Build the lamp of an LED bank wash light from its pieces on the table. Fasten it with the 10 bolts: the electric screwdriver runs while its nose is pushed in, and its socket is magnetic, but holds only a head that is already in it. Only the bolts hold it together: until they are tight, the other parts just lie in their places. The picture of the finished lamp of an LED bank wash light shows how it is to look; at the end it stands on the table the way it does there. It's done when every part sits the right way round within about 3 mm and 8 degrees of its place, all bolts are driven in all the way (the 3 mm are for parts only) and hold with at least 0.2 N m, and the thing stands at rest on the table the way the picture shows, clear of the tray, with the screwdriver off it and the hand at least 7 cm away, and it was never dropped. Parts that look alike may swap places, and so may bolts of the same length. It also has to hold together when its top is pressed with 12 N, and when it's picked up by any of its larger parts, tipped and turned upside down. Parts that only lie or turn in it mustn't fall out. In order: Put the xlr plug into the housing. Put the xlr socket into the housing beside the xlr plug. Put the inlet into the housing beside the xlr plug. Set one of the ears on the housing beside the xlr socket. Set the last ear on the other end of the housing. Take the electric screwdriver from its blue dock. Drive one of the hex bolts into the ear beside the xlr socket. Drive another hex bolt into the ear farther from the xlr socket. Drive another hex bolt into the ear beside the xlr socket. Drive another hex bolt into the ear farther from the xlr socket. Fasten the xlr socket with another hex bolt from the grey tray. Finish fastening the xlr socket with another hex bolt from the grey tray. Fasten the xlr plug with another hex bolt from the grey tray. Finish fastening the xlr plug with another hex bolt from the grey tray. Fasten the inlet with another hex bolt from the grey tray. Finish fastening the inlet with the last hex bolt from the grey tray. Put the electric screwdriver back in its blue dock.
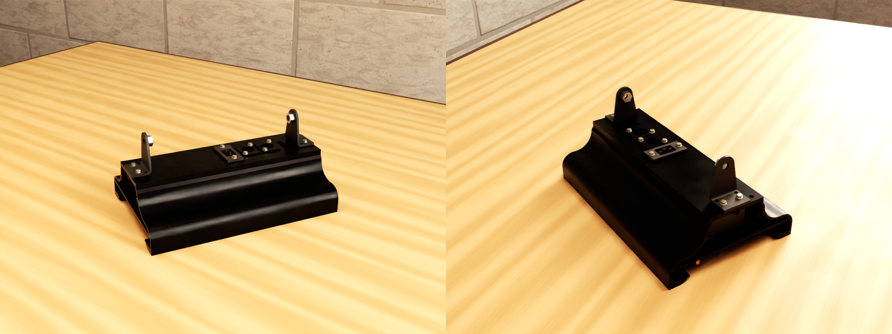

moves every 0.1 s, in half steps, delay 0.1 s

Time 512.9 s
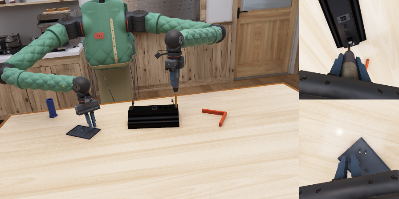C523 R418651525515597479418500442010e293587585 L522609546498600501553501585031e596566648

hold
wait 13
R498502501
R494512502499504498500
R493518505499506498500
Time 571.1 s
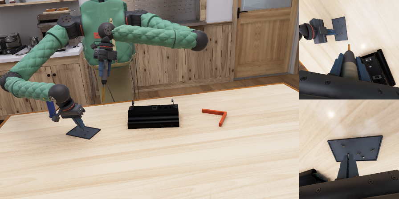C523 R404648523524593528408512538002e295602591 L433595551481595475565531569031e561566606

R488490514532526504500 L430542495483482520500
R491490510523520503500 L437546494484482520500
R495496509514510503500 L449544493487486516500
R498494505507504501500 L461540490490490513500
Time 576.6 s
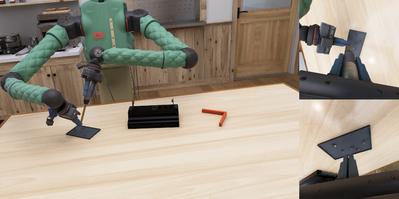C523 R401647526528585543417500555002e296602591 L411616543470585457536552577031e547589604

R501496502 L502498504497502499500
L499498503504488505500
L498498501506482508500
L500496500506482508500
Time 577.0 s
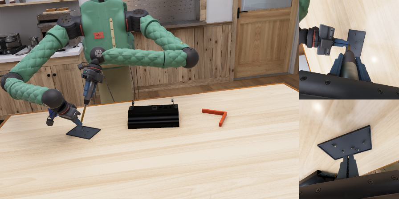C523 R401647526528586543416499555002e296602591 L411616544470584456538553576031e548589604

L503496501505488507500
hold
hold
hold
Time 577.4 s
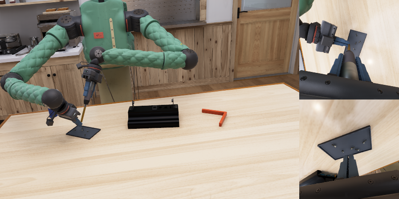C523 R401647526528586543416499555002e296602591 L411616543469585456528552581031e547591604

hold
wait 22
R501496502500500500514
R501496502500500500508
hold
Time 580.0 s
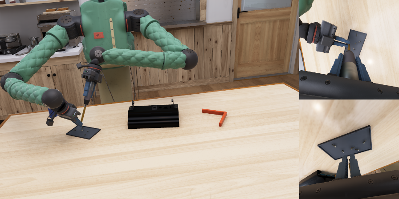C523 R401647526528586543416500555016e296602591 L411616543470585456528552581031e547591604

hold
hold
L502490506
L504482509
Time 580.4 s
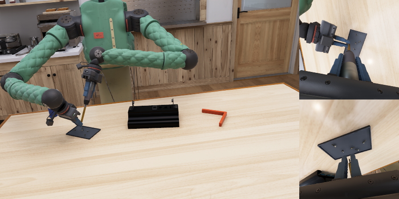C523 R401647526528586543416500555009e296602591 L411616543470585456529552581031e547591604

L508464514
L511444515501500497500
R503498503497494497500 L512428512505502496500
R503498503493486494500 L511422511507502495500
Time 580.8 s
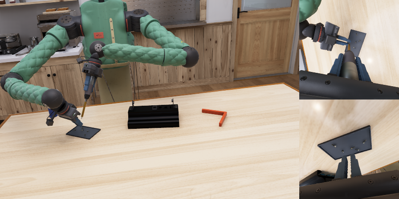C523 R401647526528586543416500554009e296602591 L413608546471586457529551581031e548588603

R504498505488472488500 L527434508506502493500
R505496507483456481500 L550450505508504492500
R508496508480448478500 L574466506508504492500
R509496505478446479500 L589476506508504492500
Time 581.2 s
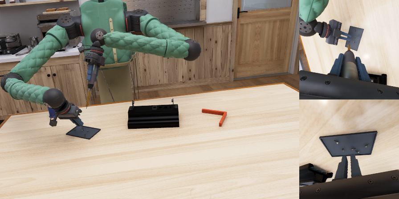C523 R402647526527587542406515531009e296603591 L420596547474589463534544583031e551578602

R509498505478444479500 L596478505510504493500
R507498506481446480500 L593480504510502493500
R506500504481444480500e512498493 L595480503508502492500
R506500504480444478500 L596482507508504492500
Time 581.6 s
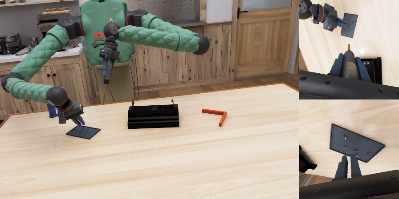C523 R404647527524589539406532486009e296603591 L441592548479593470538536585031e564572610

R506498504481444480500 L593482509509504492500
R507500506481442480500 L592482507509504492500
R508498503481444480500 L591480505509504492500
R506500504481442482500 L598478506509504492500
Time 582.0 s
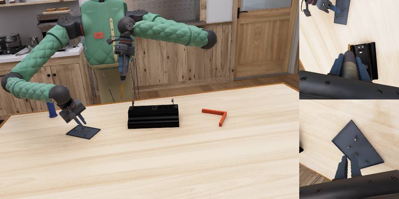C523 R406647527523591535428540444009e296603591 L462589549483596477543528586031e576568621

R506498504481440482500 L599478508509504492500
R507498506481440482500e511494491 L598478506508504492500
R507498506481442482500 L593478504508502492500
R506498504482442484500 L588478504510502493500
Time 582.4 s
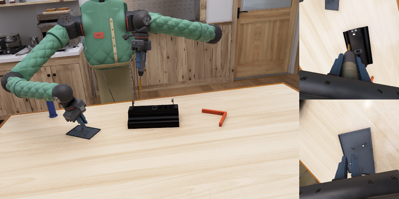C523 R409647528520593532466537414009e297602590 L484585550488598485547519586031e586563632

R504500505483440485500 L589480506510504493500
R504498505483440485500 L592480507509504492500
R505498507484440483500 L581492507509504492500
R504498505485442485500 L561508507508504492500
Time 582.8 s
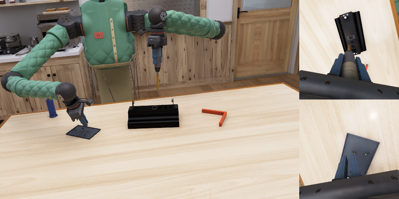C523 R410647529517594529513527404009e297601589 L504582551493599492550510586031e593559641

R504500505483440485500 L537536506508504492500
R504498505486440487500e511492489 L514560503508502494500
R502498504486440487500 L503566501507502495500
R503498503486440487500 L499560503505502496500
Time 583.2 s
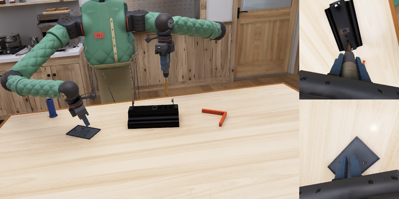C523 R411648531515595526557513419009e297600588 L512592552497600499552502585031e595561645

R504502505487446490500 L499542503
R502506506491458493500 L497522503
R500510504493472494500 L497508503
R499510503497488497500
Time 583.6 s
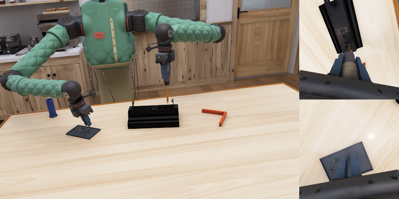C523 R412649532513596523583502444009e298599588 L512602552499600501553500585031e595565646

R499506503499496498500
hold
R498498501
hold
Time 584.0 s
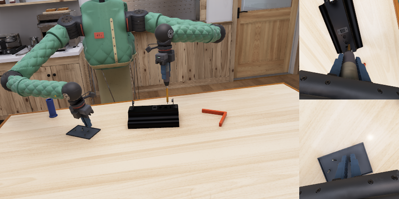C523 R412651532514596522585500447009e298600588 L512602552499600501553500585031e595565646

hold
hold
hold
hold
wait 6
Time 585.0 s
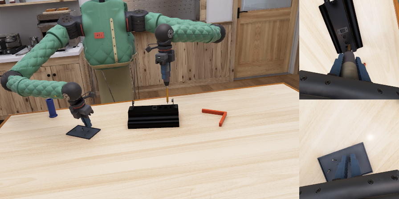C523 R412651532514596522585500447009e298600588 L512602552499600501553500585031e595565646

hold
hold
hold
hold
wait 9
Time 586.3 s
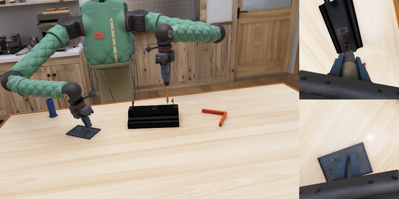C523 R412651532514596522585500447009e298600588 L512602552499600501553500585031e595565646

hold
hold
hold
hold
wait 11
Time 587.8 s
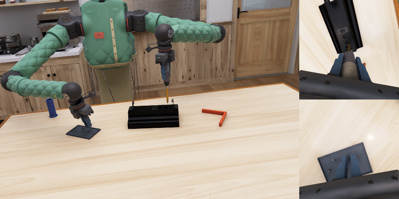C523 R412651532514596522585500447009e298600588 L512602552499600501553500585031e595565646

hold
hold
hold
hold
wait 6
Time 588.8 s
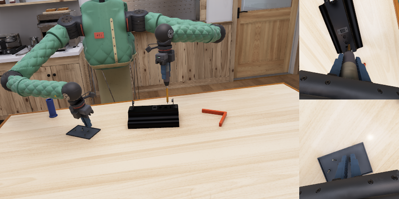C523 R412651532514596522585500447009e298600588 L512602552499600501553500585031e595565646

hold
hold
hold
hold
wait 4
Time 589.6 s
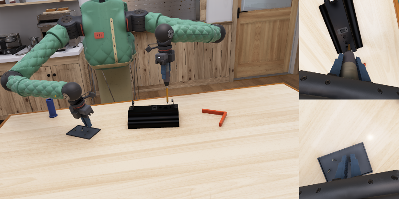C523 R412651532514596522585500447009e298600588 L512602552499600501553500585031e595565646

hold
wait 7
L496500502e493500490
L496508502
L499510503
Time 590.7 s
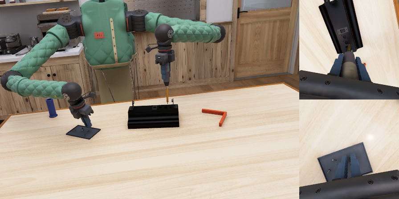C523 R412651532514596522585500447009e298599588 L512602552498600501553500585031e595565646

L499508503
L499504503
hold
L496498502
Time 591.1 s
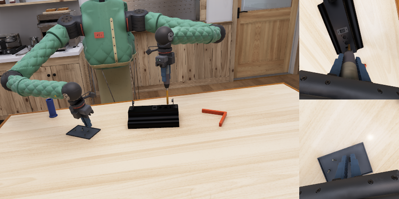C523 R412651532514596522585500447009e298599588 L512605552499600501553500585031e595565646

L496496502
hold
hold
hold
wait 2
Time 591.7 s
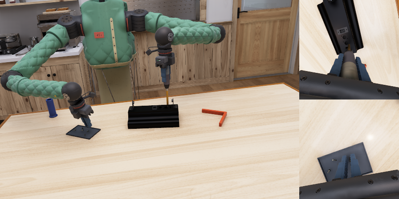C523 R412651532514596522585500447009e298599588 L512605552499600501553500585031e595565646

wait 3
L496498502
L496498502503500501500
L499500503
L500498504500500500500
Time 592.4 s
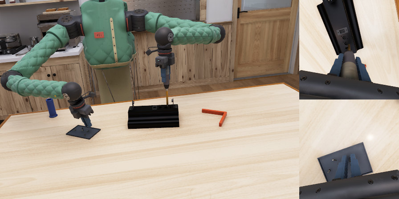C523 R412651532514596522585500447009e298599588 L512606552498600502553500585031e595566646

L498494505
L495494504
L494496500
L496498500
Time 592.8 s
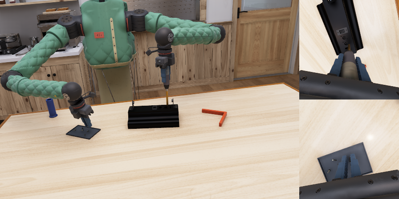C523 R412651532514596522585500447009e298599588 L512606552498600501553500585031e595566646

L497498499
L500498500
hold
L500496504
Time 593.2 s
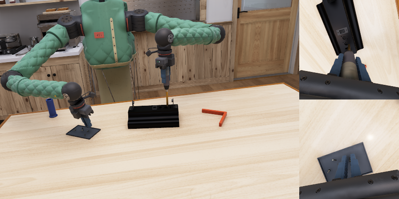C523 R412651532514596522585500447009e298599588 L512607552498600502553500585031e595566646

hold
hold
hold
hold
Le486532488
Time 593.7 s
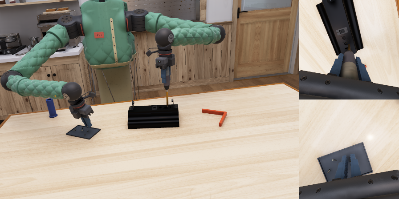C523 R412651532514596522585500447009e298599588 L512607552498600501553500585031e595566646

hold
hold
hold
L496498502
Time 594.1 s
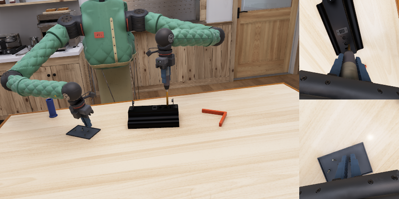C523 R412651532514596522585500447009e298599588 L512607552498600501553500585031e594569646

L497504503
L499510503
L499512503
hold
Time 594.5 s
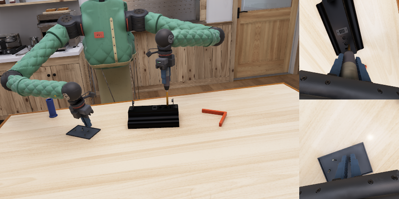C523 R412651532514597522585500447009e298599588 L512608552498600501553500585031e594570646

hold
hold
hold
hold
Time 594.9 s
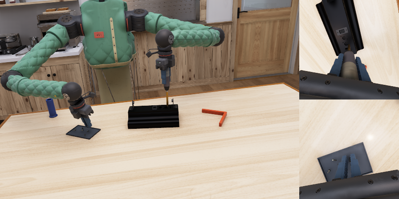C523 R412651532514596522585500447009e298599588 L512608552498600501553500585031e594570646

hold
hold
Le491518489
hold
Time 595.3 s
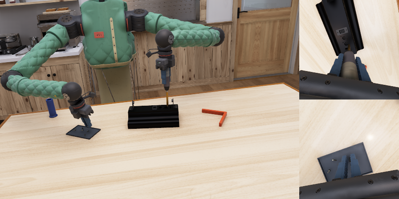C523 R412651532514596522585500447009e298599588 L512608552498600501553500585031e594570646

hold
hold
L497506503
hold
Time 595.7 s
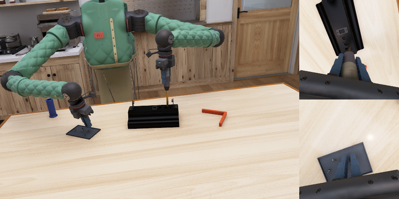C523 R412651532514596522585500447009e298600588 L512608552498600501553500585031e594571646

L499506503
hold
hold
L497506503
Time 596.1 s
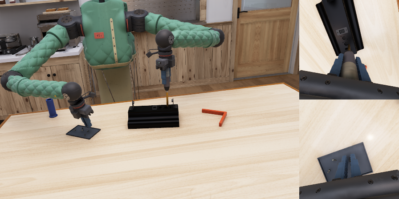C523 R412651532514596522585500447009e298600588 L512608552498600501553500585031e594572646

hold
hold
L499506503
hold
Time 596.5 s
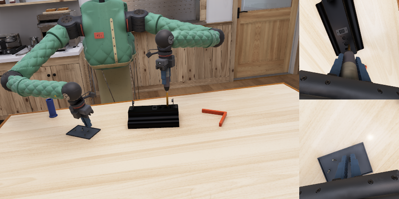C523 R412651532514596522585500447009e298600588 L512608552498600501553500585031e594572646

hold
hold
L497506503
hold
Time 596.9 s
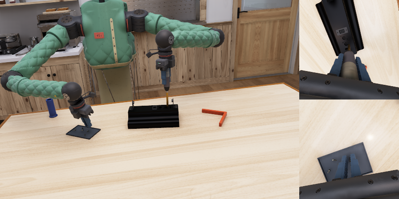C523 R412651532514596522585500447009e298600588 L512608552498600501553500585031e594572646

hold
L499506503
hold
hold
